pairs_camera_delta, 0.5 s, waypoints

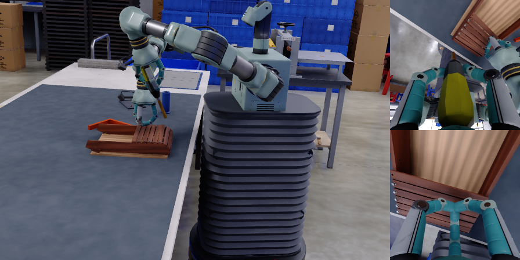R -206 -17 1776, -5 97 23, 26 -21 94, 0, tips 0 -6 132, 5 3 132, -6 3 131. L -141 -158 1557, 26 82 51, -88 -1 47, 25, tips 0 24 147, 14 -18 146, -15 -2 143. Base. Camera 652, 5 -94 -33

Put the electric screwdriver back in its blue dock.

R: position x=+0 y=+0 z=+0 thumb thumb_x=+0 thumb_y=+7 thumb_z=-5 index index_x=-10 index_y=-5 index_z=-8 middle middle_x=+10 middle_y=-5 middle_z=-7 | L: position x=+0 y=-1 z=+0 rotation rx=+0.0 ry=-0.1 rz=+0.2 grip=-15 thumb thumb_x=+0 thumb_y=-5 thumb_z=-2 index index_x=-1 index_y=+7 index_z=-2 middle middle_x=+0 middle_y=-3 middle_z=+1 | base forward=+0 left=+0 turn_left=+0.0
